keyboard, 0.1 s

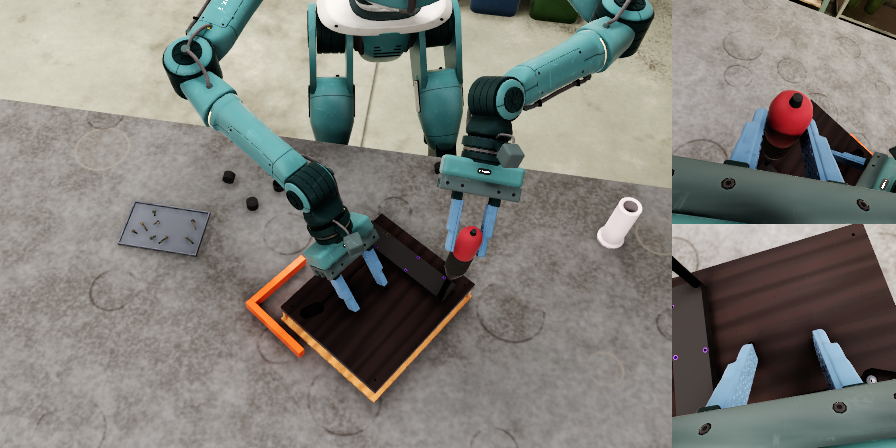R 54 1004 514, 42 80 -43, -71 0 -71, 56. L 188 830 498, -18 62 -77, -98 -8 17, 33. Base. Camera 1830, 0 84 54, 100 0 0

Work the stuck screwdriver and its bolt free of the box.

R> x1 L> x24
